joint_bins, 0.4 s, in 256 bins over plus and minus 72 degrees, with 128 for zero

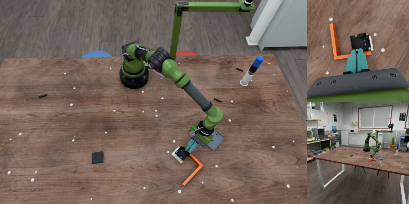R joints -25 50 25 75 -76 82 -88, 470 259 72, 33 -36 -87, -75 -67 0, 6. Camera 773 56 1013, -51 4 -86, 4 100 2

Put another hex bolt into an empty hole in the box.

128 128 128 128 128 127 129 17
